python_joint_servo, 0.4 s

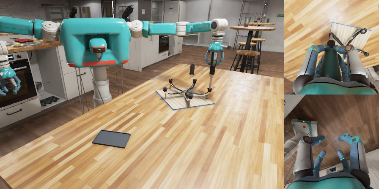R joints 56 100 -72 118 -87 68 -20, 346 -467 149, -1 0 -100, -63 -78 1, 50, tips 0 -31 123, 32 0 123, 0 32 123, -32 0 123. L joints 49 83 -35 63 -94 96 -43, 452 643 239, 4 1 -100, 83 -55 3, 23, tips 0 15 122, 14 0 121, 0 -21 122, -21 0 122. Torso joints 445. Base. Camera 1349 -52 512, -88 25 -41, 27 96 0
right.servo_j([0.978, 1.740, -1.249, 2.053, -1.514, 1.188, -0.342])
right.gripper.move(0.050)
right.move_thumb(0.000, -0.031, 0.123)
right.move_index(0.032, 0.000, 0.123)
right.move_middle(0.000, 0.032, 0.123)
right.move_ring(-0.032, 0.000, 0.123)
left.servo_j([0.850, 1.441, -0.613, 1.099, -1.646, 1.670, -0.746])
left.gripper.move(0.023)
left.move_thumb(0.000, 0.015, 0.122)
left.move_index(0.014, 0.000, 0.121)
left.move_middle(0.000, -0.021, 0.122)
left.move_ring(-0.021, 0.000, 0.122)
torso.move(0.445)
base.move(0.000, 0.000, 0.000)

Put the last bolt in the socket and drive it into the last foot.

right.servo_j([0.979, 1.739, -1.248, 2.053, -1.514, 1.191, -0.340])
right.move_index(0.031, 0.000, 0.123)
right.move_middle(0.000, 0.031, 0.123)
right.move_ring(-0.031, 0.000, 0.123)
left.servo_j([0.840, 1.435, -0.615, 1.093, -1.642, 1.662, -0.751])
left.gripper.move(0.008)
left.move_thumb(0.000, 0.001, 0.114)
left.move_index(-0.009, -0.009, 0.106)
left.move_middle(-0.001, 0.011, 0.101)
left.move_ring(0.009, -0.009, 0.103)
